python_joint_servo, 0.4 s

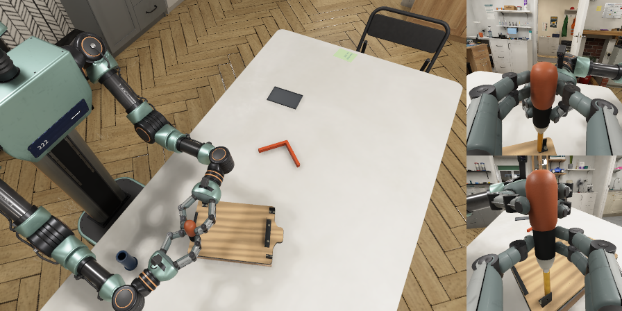R joints 36 5 56 93 -82 1, 645 -54 201, 19 98 -1, 98 -19 2, 22, tips 0 -19 145, 12 20 146, -12 20 146. L joints 38 -6 63 81 -79 11, 644 -42 248, 16 -99 -4, -99 -16 0, 27, tips 0 21 145, 12 -23 146, -12 -23 146. Torso joints 671. Base. Camera 949 -234 1088, -32 46 -83, 86 51 -5
right.servo_j([0.633, 0.089, 0.981, 1.624, -1.431, 0.024])
right.gripper.move(0.022)
right.move_thumb(0.000, -0.019, 0.145)
right.move_index(0.012, 0.020, 0.146)
right.move_middle(-0.012, 0.020, 0.146)
left.servo_j([0.661, -0.099, 1.101, 1.419, -1.375, 0.197])
left.gripper.move(0.027)
left.move_thumb(0.000, 0.021, 0.145)
left.move_index(0.012, -0.023, 0.146)
left.move_middle(-0.012, -0.023, 0.146)
torso.move(0.671)
base.move(0.000, 0.000, 0.000)

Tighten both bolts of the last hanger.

right.servo_j([0.632, 0.090, 1.001, 1.619, -1.431, 0.045])
right.gripper.move(0.008)
right.move_thumb(0.000, 0.012, 0.128)
right.move_index(0.012, -0.007, 0.134)
right.move_middle(-0.012, -0.006, 0.135)
left.servo_j([0.665, -0.099, 1.111, 1.415, -1.379, 0.213])
left.gripper.move(0.013)
left.move_thumb(0.000, -0.012, 0.127)
left.move_index(0.012, 0.003, 0.136)
left.move_middle(-0.012, 0.003, 0.136)
